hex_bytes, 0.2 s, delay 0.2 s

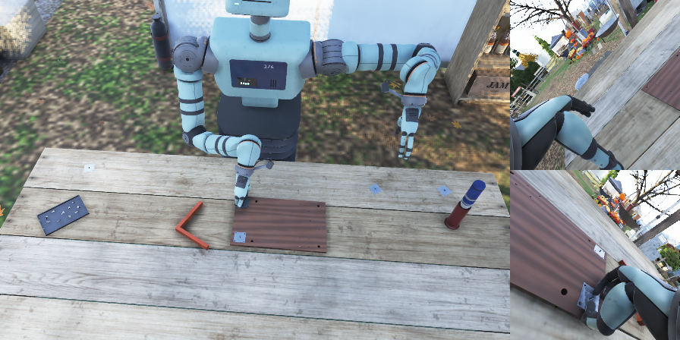R -44 1138 789, 0 100 0, -35 0 -94, 6, tips 15 26 91, 15 52 92, 5 37 62. L 421 841 792, 0 100 0, 9 0 100, 81, tips 13 10 103, 18 -89 104, 3 -89 105. Base. Camera 1905, 0 77 64, 100 0 0

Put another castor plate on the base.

7F1804799800800800EB5800800800800800800800800800800800800800800800000800800800800800800800800800800800800
